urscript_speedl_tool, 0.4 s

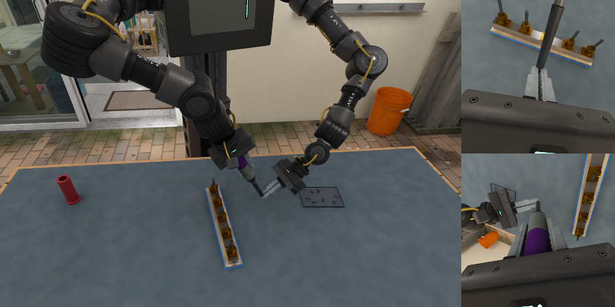R 46 538 583, 41 90 17, -82 44 -37, 32. L 121 682 614, -73 62 -29, -37 0 93, 3. Camera 777, 1 64 77, 100 -1 0

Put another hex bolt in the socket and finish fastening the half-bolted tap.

speedl(in_tool([0.000, 0.000, 0.000, 0.00, 0.00, 0.00]), a=5) # right
rq_move(254) # right
speedl(in_tool([-0.001, -0.001, 0.002, 0.00, 0.00, 0.00]), a=5) # left
rq_move(221) # left
